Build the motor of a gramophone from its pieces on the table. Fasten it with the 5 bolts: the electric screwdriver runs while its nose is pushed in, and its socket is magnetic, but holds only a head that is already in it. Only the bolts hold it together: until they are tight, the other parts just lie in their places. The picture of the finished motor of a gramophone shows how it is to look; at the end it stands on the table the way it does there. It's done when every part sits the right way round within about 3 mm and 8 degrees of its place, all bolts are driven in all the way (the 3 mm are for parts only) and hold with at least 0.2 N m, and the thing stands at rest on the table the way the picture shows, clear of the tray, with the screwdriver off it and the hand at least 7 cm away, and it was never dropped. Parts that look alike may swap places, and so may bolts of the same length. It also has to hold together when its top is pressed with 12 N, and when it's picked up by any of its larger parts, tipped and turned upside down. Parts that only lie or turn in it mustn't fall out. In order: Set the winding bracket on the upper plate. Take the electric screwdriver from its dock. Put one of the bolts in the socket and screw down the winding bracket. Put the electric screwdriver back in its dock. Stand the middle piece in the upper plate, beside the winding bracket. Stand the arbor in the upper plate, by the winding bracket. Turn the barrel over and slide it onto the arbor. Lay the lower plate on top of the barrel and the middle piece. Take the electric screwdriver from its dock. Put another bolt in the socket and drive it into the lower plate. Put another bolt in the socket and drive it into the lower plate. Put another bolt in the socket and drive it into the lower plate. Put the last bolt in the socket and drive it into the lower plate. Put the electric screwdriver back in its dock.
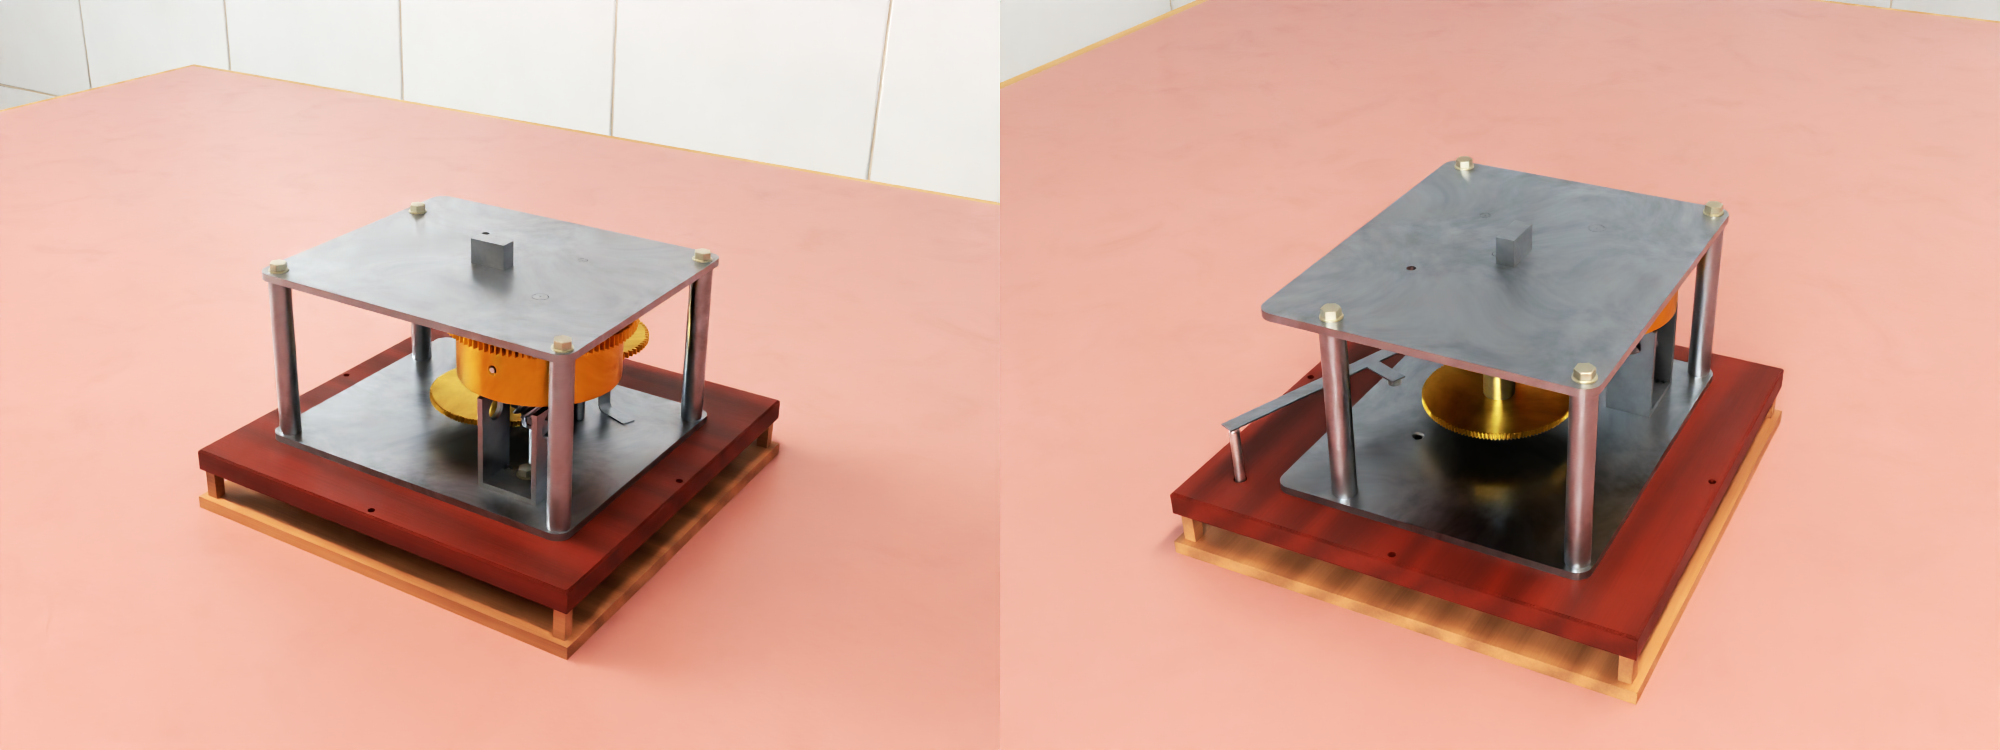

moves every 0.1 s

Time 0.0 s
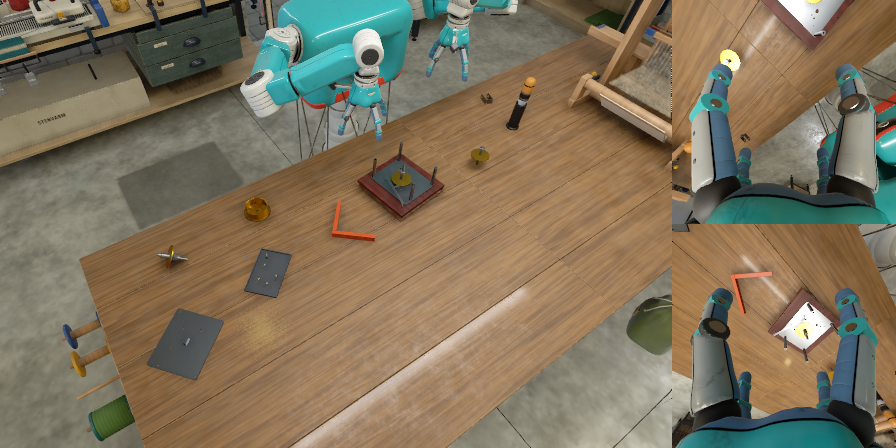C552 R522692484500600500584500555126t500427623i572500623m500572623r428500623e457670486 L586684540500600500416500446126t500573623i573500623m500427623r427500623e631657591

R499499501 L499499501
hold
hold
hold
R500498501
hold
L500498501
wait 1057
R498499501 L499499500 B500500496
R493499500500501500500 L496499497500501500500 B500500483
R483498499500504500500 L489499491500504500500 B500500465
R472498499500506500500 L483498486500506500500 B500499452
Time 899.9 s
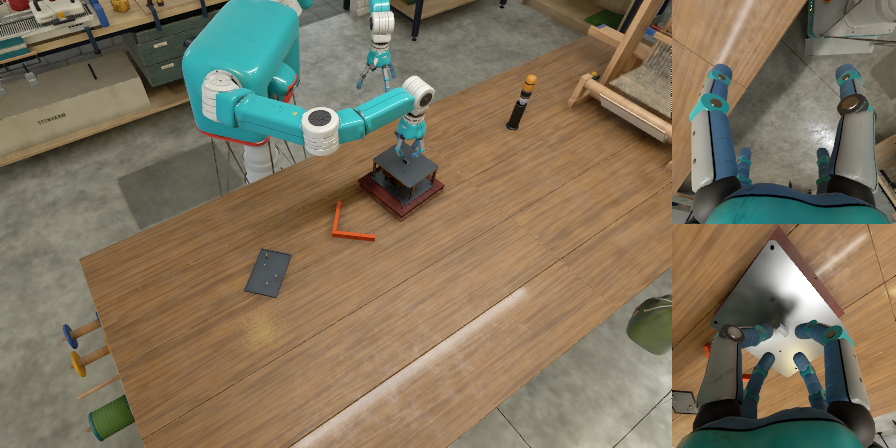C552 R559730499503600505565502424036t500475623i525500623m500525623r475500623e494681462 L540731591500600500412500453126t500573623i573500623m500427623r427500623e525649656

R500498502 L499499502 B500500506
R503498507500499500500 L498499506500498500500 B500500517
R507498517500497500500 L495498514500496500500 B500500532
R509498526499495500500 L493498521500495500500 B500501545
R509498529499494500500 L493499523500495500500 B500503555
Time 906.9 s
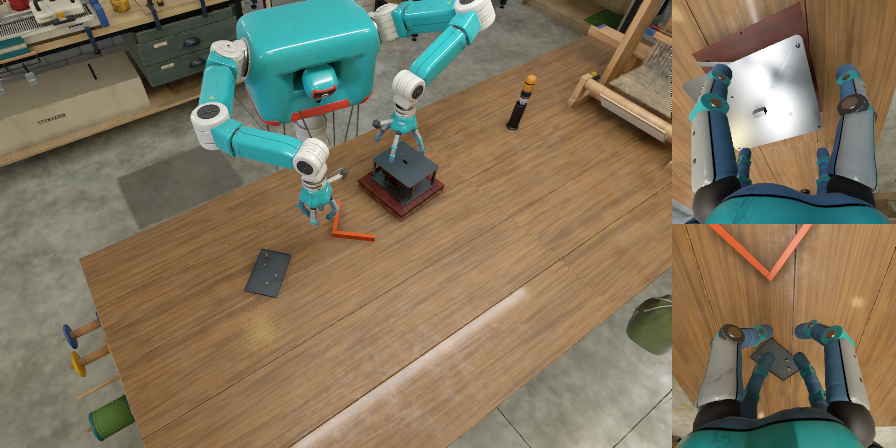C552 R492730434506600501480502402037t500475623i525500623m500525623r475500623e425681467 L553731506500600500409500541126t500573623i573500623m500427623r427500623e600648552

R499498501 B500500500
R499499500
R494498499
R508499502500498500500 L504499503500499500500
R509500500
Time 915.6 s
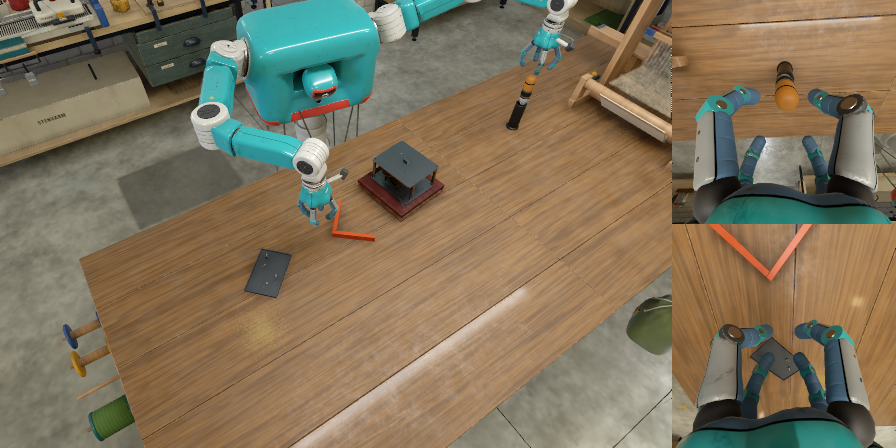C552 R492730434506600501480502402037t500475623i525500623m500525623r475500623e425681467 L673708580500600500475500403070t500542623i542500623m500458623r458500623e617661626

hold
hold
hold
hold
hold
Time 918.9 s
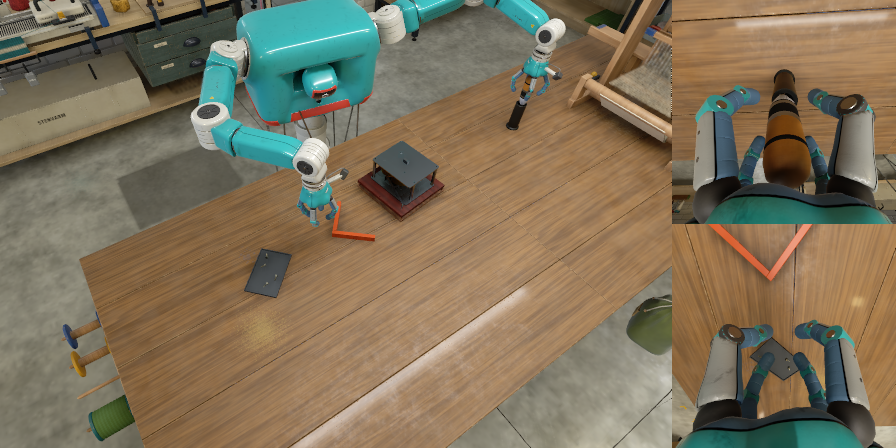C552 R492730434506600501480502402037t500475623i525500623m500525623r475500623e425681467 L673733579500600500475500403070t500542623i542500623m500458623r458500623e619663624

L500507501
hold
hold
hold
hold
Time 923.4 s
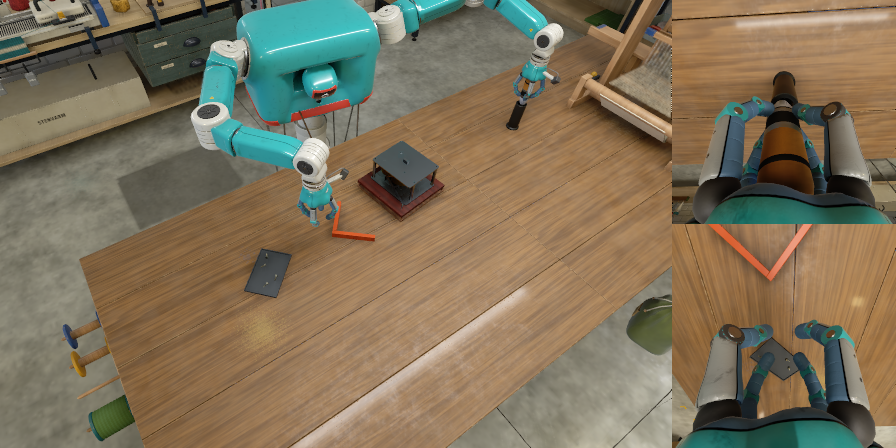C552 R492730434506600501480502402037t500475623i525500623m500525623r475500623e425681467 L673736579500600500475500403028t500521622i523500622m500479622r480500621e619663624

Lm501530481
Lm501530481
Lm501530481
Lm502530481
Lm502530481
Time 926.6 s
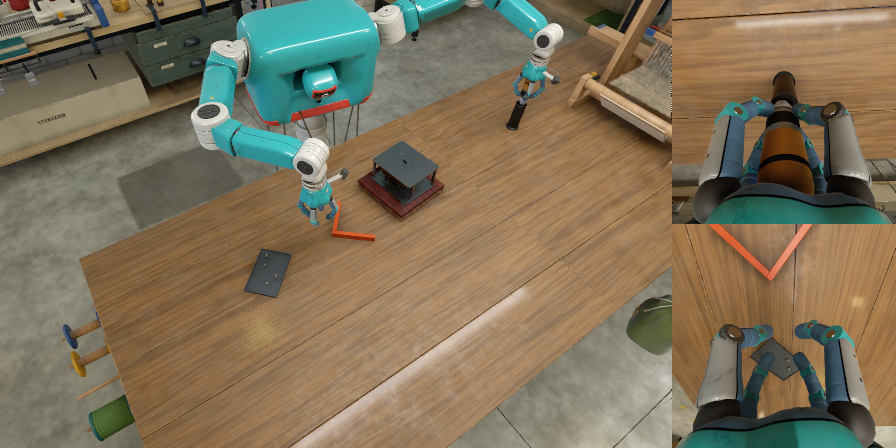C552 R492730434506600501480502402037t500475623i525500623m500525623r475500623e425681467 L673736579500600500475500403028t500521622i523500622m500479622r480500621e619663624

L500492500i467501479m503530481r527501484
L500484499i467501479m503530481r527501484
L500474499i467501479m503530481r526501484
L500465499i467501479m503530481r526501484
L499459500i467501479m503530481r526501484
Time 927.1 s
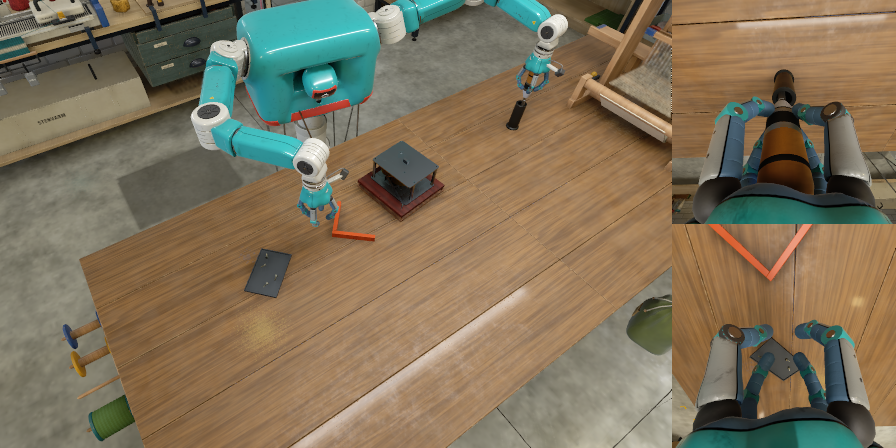C552 R492730434506600501480502402037t500475623i525500623m500525623r475500623e425681467 L673729578500600500475500403028t500521622i523500622m500479622r480500621e618662625

L498457501i467501479m503530481r526501485
L497458502i467501479m503530481r526501485
L498459502i467501478m503530481r526501484
L499465502i467501478m503530481r526501484
L500475501i467501478m503530481r526501485
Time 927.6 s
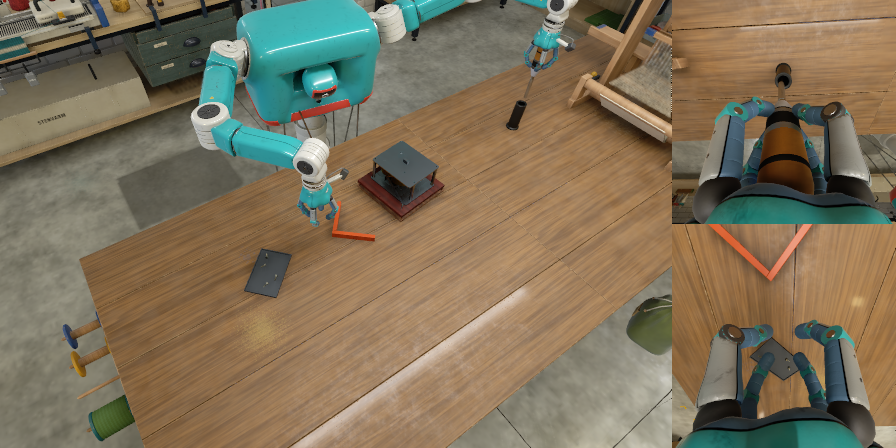C552 R492730434506600501480502402037t500475623i525500623m500525623r475500623e425681467 L673706579500600500475500403028t500521622i523500622m500479622r480500621e617661626

L501485501i467501478m503530481r526501485
L500493501i467501478m503530481r526501485
Li467501478m503530481r526501485
Li467501478m504530481r526501485
Lt501479488i467501478m504530481r526501485
Lt501479488i467501478m504530481r526501485
Lt501479488i467501478m504530481r526501485
Lt501479488i467501478m504530481r526501485
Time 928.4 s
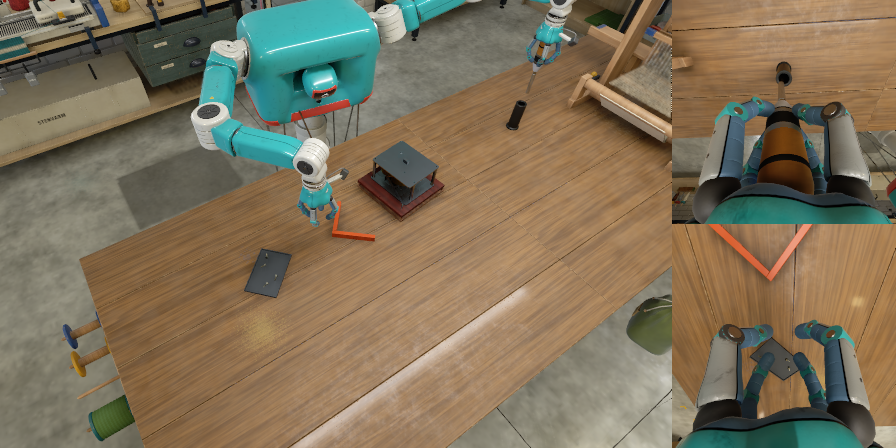C552 R492730434506600501480502402037t500475623i525500623m500525623r475500623e425681467 L673703579500600500475500403028t500521622i523500622m500479622r480500621e618660625

Lt501479488i467501478m504530481r526501485
Lt501479488i467501478m504530481r526501485
Lt501479488i467501478m504530481r526501485
Lt501479488i467501478m504530481r526501485
Lt501479488i467501478m504530481r526501485
Lt501479488i467501478m504530481r526501485
Lt501479488i467501477m504530481r526501485
Lt501479488i467501477m504530481r525501485
Lt501479488i467501478m504530481r525501486
Lt501479488i467501478m504530481r525501486
Lt501479488i467501478m504530481r525501486
Lt501479488i467501478m504530481r525501486
Lt501479488i467501478m504530481r525501486
Lt501479488i466501478m504530481r525501486
Lt501479488i466501478m504530481r525501486
Lt501479488i466501477m504530481r525501485
Lt501479488i466501477m504530481r525501485
Lt501479488i466501477m504530481r525501486
Lt501479488i466501477m504530481r525501486
Lt501479488i466501477m504530481r525501486
Lt501479488i466501477m504530481r525501486
Lt501479488i466501477m504530481r525501486
Lt501479488i466501477m504530481r525501486
Lt501479488i466501477m504530481r525501486
Lt501479488i466501477m504530481r525501486
Lt501479488i466501477m504530481r525501486
Lt501479488i466501477m504530481r525501486
Lt501479488i466501477m504530481r525501486
Lt501479488i466501477m504530481r525501486
Lt501479488i466501477m504530481r525501486
Lt501479488i466501477m504530481r525501486
Lt501479488i466501477m504530481r525501486
Lt501479488i466501477m504530481r525501486
Lt501479488i466501477m504530481r525501486
Lt501479488i466501477m504530481r525501486
Lt501479488i466501477m504530481r525501486
Lt501479488i466501477m504530481r525501486
Lt501479488i466501477m504530481r525501486
Lt501479488i466501477m505530481r525501486
Lt501479488i466501477m505530481r525501486
Lt501479488i466501477m505530481r525501487
Lt501479488i466501477m505530481r524501487
Lt501479488i466501477m505530481r525501486
Lt501479488i466501477m505530481r525501486
Lt501479488i466501477m505530481r525501486
Lt501479488i466501477m505530481r525501486
Lt501479488i466501477m505530481r524502486
Lt501479488i466501477m505530481r524502486
Lt501479488i466501477m505530481r524502486
Lt501479488i466501477m505530481r524502486
Lt501479488i466501477m505530481r524502487
Lt501479488i466501477m505530481r524502487
Lt501479488i466501477m505530481r524502487
Lt501479488i466501477m505530481r524502487
Lt501479488i466501477m505530481r524502487
Lt501479488i466501477m505530481r524502487
Lt501479488i466501477m505530481r524502487
Lt501479488i466501477m505530481r524502487
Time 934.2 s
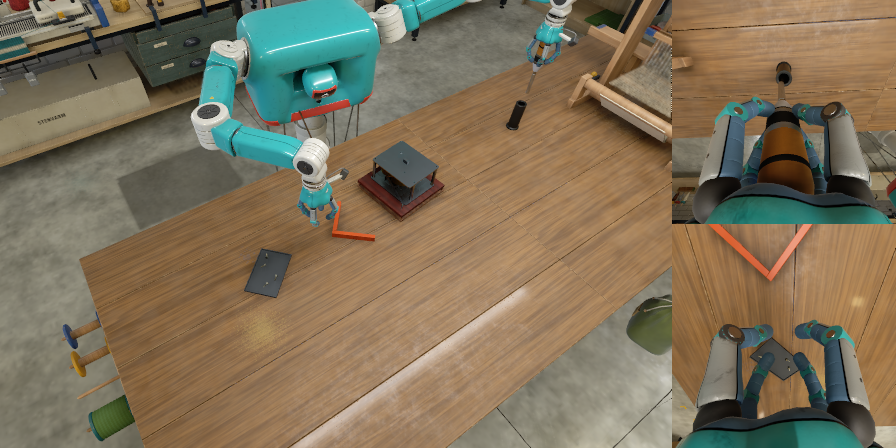C552 R492730434506600501480502402037t500475623i525500623m500525623r475500623e425681467 L673703579500600500475500403028t500521622i523500622m500479622r480500622e618660625

R501498501 L499497503t501479488i466501477m505530481r524502487 B500500504
R505498501500499500500 L499497508500499500500t501479488i466501477m505530481r524502487 B500500511
R511498502500497500500 L500497516500497500500t501479488i466501477m505530481r524502487 B500500521
R516498505500496500500 L500497525500496500500t501479488i466501477m505530481r524502487 B500501530
R519498506500497500500 L499498527500497500500t501479488i466501477m505530481r524502487 B500502536
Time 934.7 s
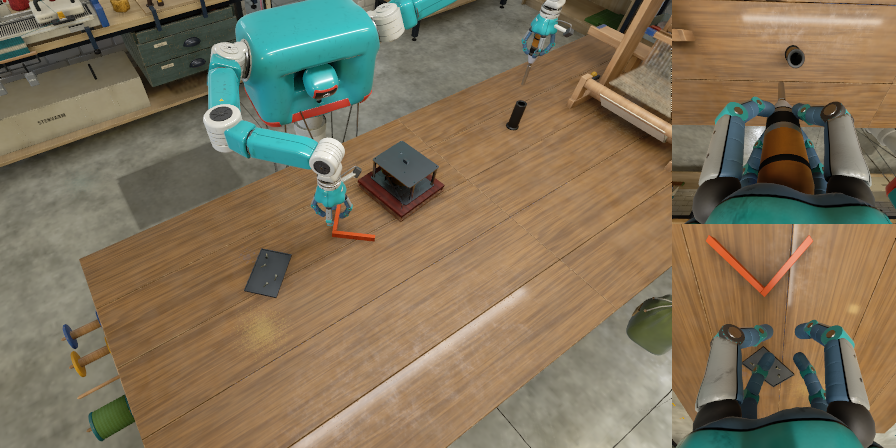C552 R504730435505600502489503401037t500475623i525500623m500525623r475500623e435681465 L672702595500600500484500401028t500521622i523500622m500479622r480500622e613661636

R519499505500497500500 L498498524500497500500t501479488i466501477m505530481r524502487 B500503543
R518499504499497500500 L499498521500497500500t501479488i466501477m505530482r524502487e495507512 B500504550
R517498506499497499500 L498497522500497500500t501479488i466501476m505530481r524502487 B500506556
R516498508500497499500 L497497521500497500500t501479488i466501476m505530481r524502487 B500508560
R514499507500497500500 L497498518500497500500t501479488i466501477m505530481r524502487 B500510564
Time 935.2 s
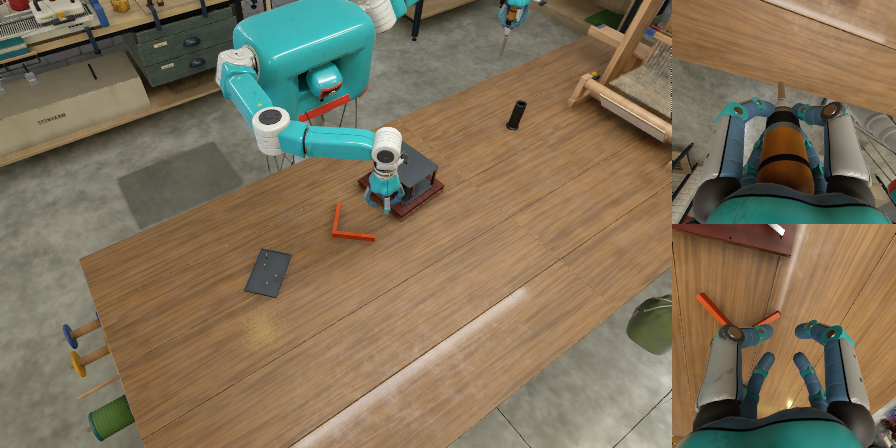C552 R536730444505600503511502401037t500475623i525500623m500525623r475500623e467681462 L664702639500600500506500400028t500521622i523500622m500479622r480500622e594664666

R513499507 L499498515t501479488i466501477m505530481r524502487 B501512568
R512498509500498500500 L498498516500498500500t501479488i466501477m505530481r524502487 B501514572
R509498509 L498497513t501479488i466501476m505530481r524502487 B501517572
R506498507 L499496509t501479488i466501476m505530481r524502487 B501519574
R507498507500499500500 L499497510500499500500t501479488i466501477m505530481r524502487 B501522578
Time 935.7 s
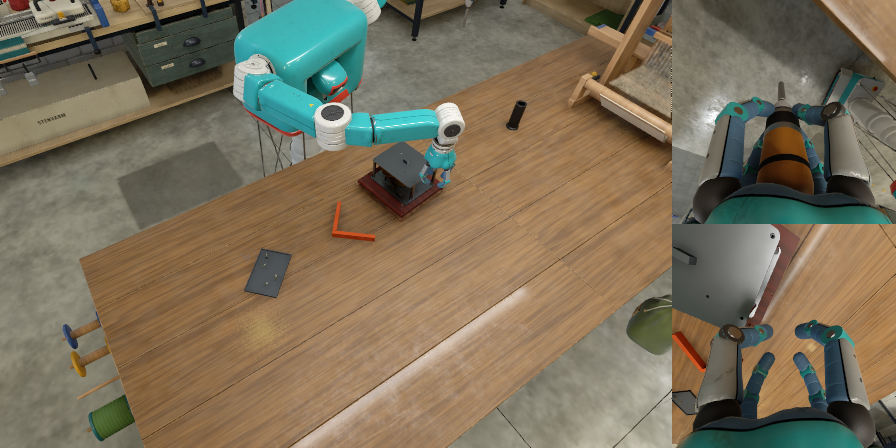C552 R576730469504600504541502409037t500475623i525500623m500525623r475500623e505681467 L637702693500600500536500407028t500521622i523500622m500479622r480500622e562664694

R506498509 L499498510t501479488i466501477m505530481r524502487 B502524578
R504498508 L498497509501499500500t501479488i466501477m505530481r523502487 B503527580
R503499507500499499500 L498497508t501479488i466502477m505530481r523502487 B505530576
R500499501500500499500 L506498501500501499500t501479488i466501477m505530481r523502487 B506532567
R495499494500502500500 L515498494500502499500t501479488i466501476m505530481r523502487 B506535556
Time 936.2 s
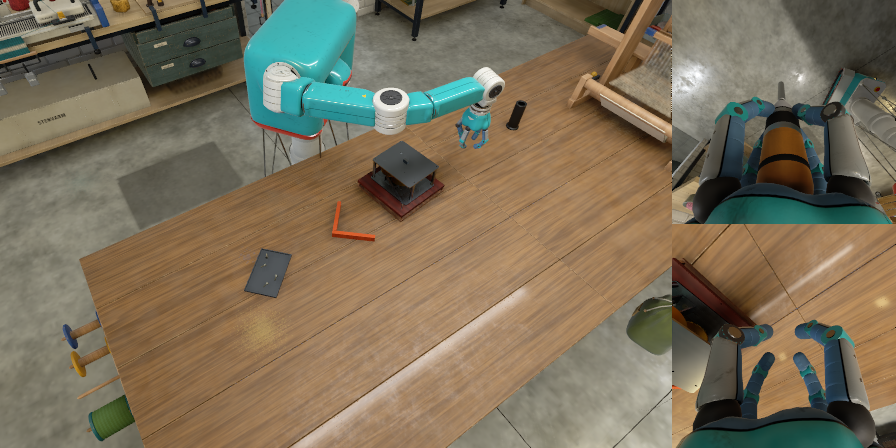C552 R610730512503600506572502431037t500475623i525500623m500525623r475500623e542681482 L585703743500600500568500427028t500521622i523500622m500479622r481500622e521664713

R493499487500504500500 L523497490500504500500t501479488i466501476m505530481r523502487 B505537548
R494499488500504500500 L522497492500504501500t501479488i466502476m505530481r523502487 B504539544
R495498492500503500500 L518497496500503500500t501479488i466502477m505530481r523502487 B503541540
R496498494500502500500 L514497498t501479488i466502477m505530481r523502487 B502543536
R497498494500502500500 L511497499501502500500t501479488i466502477m505530481r523502487 B502545533
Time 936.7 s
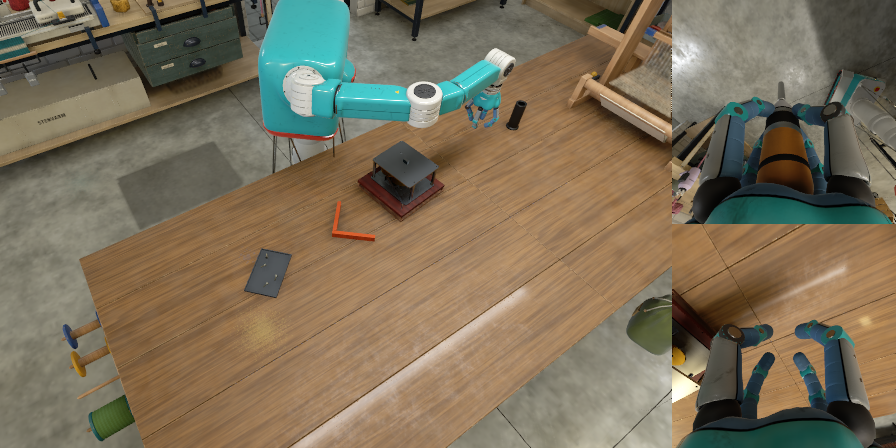C552 R621730533502600506581502442037t500475623i525500623m500525623r475500623e563681490 L561703758500600500578500438028t500521622i523500622m500479622r481500622e502661715

R497499495500502500500 L512498499t501479488i466502477m505530481r523502487 B502547527
R497499492500502500500 L515498498500502500500t501479488i466502477m506530481r523502487 B502548516
R496498485500504500500 L523497495500504500500t501479488i466502477m506530481r523502487 B501550506
R495498483500504500500 L525496493500504500500t501479488i466502477m506530481r523502487 B500551501
R495498487500503500500 L518496494500503500500t501479488i466502477m506530481r523502487 B499551501
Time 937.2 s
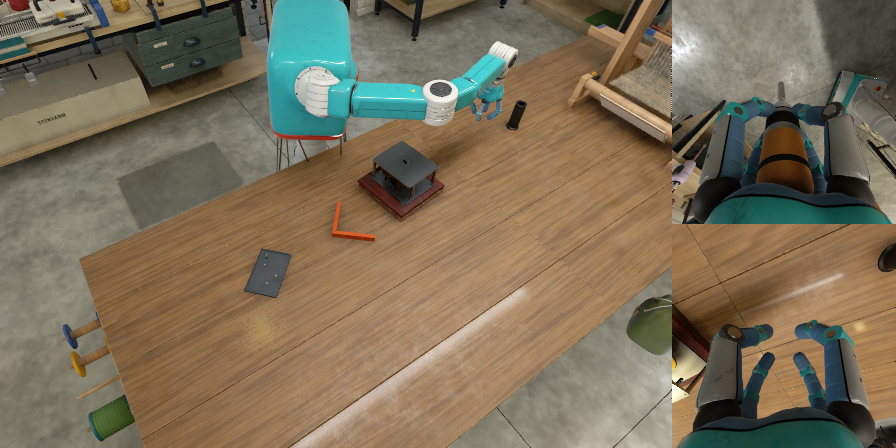C552 R625730543501600505585502447037t500475623i525500623m500525623r475500623e571681490 L552703764500600500582500443028t500521622i523500622m500479622r481500622e500659715

R496498494 L508497498t501479488i466502477m506530481r523502487 B494551501
R497498497 L502498499t501479488i466502477m506530481r523502487 B485551501
R499498503501499500500 L491496501t501479488i466502477m506530481r523502487 B478548520
R499495515500497500500 L472497509500497499500t501479488i466502477m506530481r523502488 B481547525
R502497516500497500500 L476499508500496499500t501479488i466502477m506530481r523502488 B490547524
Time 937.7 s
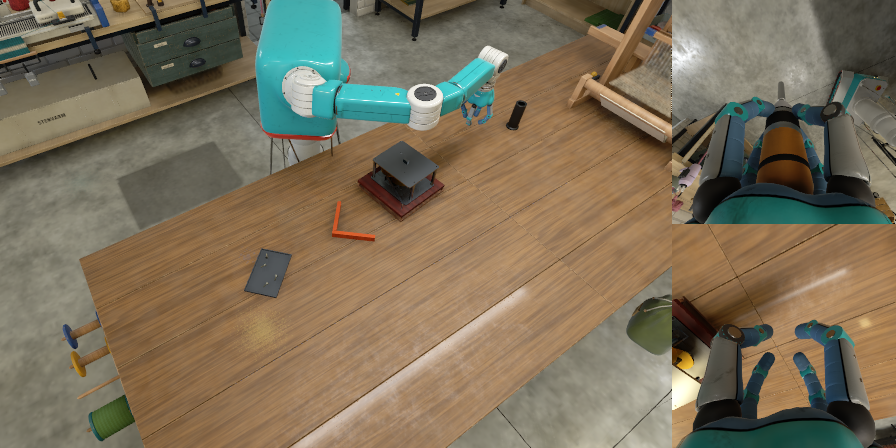C552 R616729538501600506583502444037t500475623i525500623m500525623r475500623e561681488 L551702762500600500579500439028t500520622i523500622m500479622r481500622e498659715

R504502505 Lt501479488i466502477m506530481r523502488 B496547519
R499501493500501500500 L509498496500501500500t501479488i466502477m506530481r523502487 B499547497
R493498470500506499500 L537496484500507500500t501479488i466502477m506530481r523502488 B500548468
R490499455500509500500 L556495474500509500500t501479488i466502477m506530481r523502488 B498548456
R490500461500507501500 L549496475500507501500t501479488i466502477m506530481r523502488 B496547455
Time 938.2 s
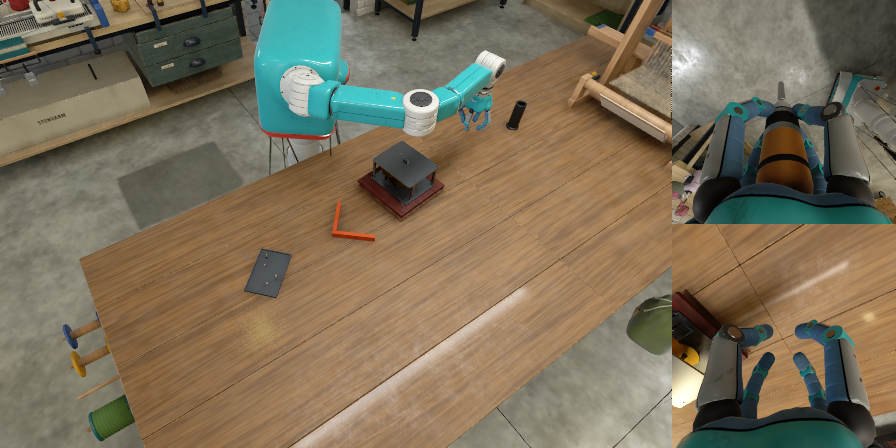C552 R614729530502600505579501439037t500475623i525500623m500525623r475500623e554681475 L562703757501600500576500435028t500520622i523500622m500479622r481500622e512659712

R492498480 L523497484500504500500t501479488i466502477m506530481r522502487 B495544464
R496496500 L493498500500499499500t501479488i466502477m506530481r522502487 B496540472
R498496502 L488498503t501479488i466502477m506530481r522502488 B497539458
R494499486500501500500 L508497487500502500500t501479488i466502477m506530481r522502488 B497537444
R489501475501504500500 L523496473501505500500t501479488i466502477m506530481r522502488 B497536435
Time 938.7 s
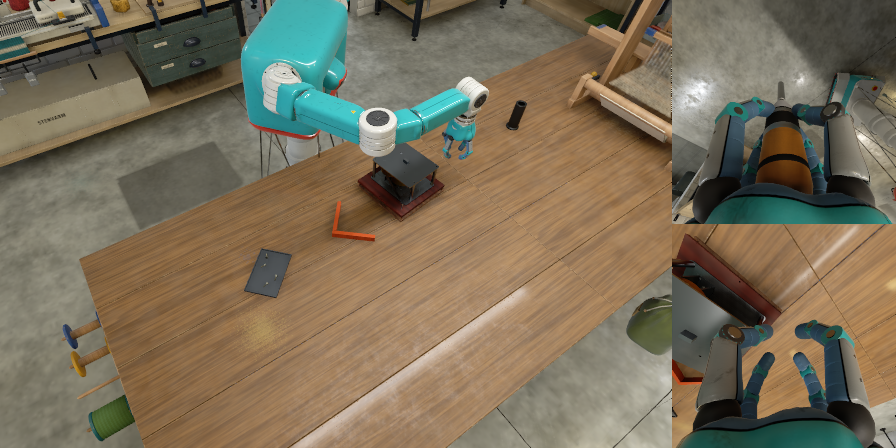C552 R595729496503600504561502420037t500475623i525500623m500525623r475500623e525681457 L604703729501600499557499418028t500520622i523500622m500479622r481500622e541658701

R487499479501504500500 L518497476501504500500t501479488i466502477m506530481r522502488 B497534436
R491496491 L504498490t501479488i466502477m506530481r522502488 B498531440
R496497496 L497498497t501479488i466502477m506530481r522502488 B499527438
R495499492499501500500 L499497491500501500500t501479488i466501477m506530481r522502488 B499525430
R490499488499502500500 L503497483500502500500t501479488i466501477m506530481r522502488 B500523426
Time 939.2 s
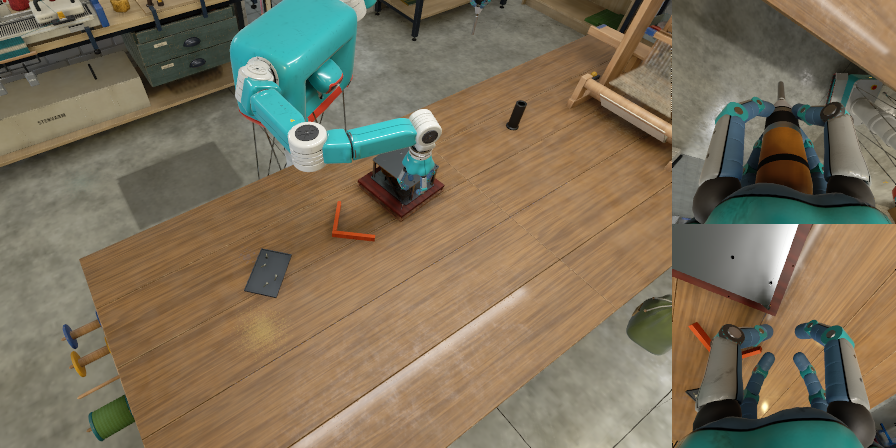C552 R555730459505600504528502404037t500475623i525500623m500525623r475500623e481681446 L647703672500600500523500403028t500520622i522500622m500479622r481500622e575658678

R489499491 L501497485t501479488i466501477m506530481r522502488 B500520431
R495498496 L497498496t501479488i466501477m506530481r522502488 B501517430
R497498497 L495497498t501479488i466501476m506530481r522502488 B502515434
R499499497 L494497502t501479488i466501476m506530481r522502488 B503513436
R500499498500499500500 L494497502t501479488i466501477m506530481r521502488 B503511438
